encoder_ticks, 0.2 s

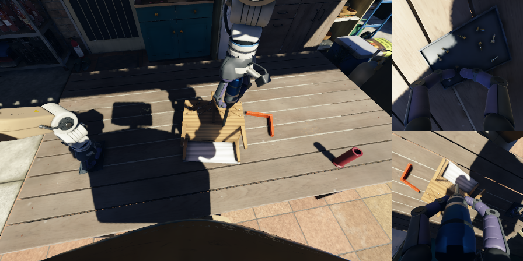R joints 121 0 -116 77 -72 35 46, 427 -94 342, 0 0 -100, -50 87 0, 23, tips 0 -21 145, 0 18 145. L joints 71 40 -117 66 -51 -8 -71, 395 443 8, 3 17 -99, 98 -20 0, 8, tips 0 12 130, 0 -12 131. Torso joints 582. Base. Head 0 55. Camera 91 2 680, 57 0 -82, 0 -100 0
3420,2047,731,2925,1230,2445,2569,23,0,-21,145,0,18,145,2859,2504,717,2803,1465,1955,1245,8,0,12,130,0,-12,131,582,0,0,2048,2048,2673

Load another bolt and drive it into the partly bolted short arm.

3421,2047,732,2924,1229,2446,2569,8,0,0,136,0,-11,130,2856,2504,716,2804,1468,1950,1246,8,0,13,130,0,-12,131,582,0,0,2048,2048,2673
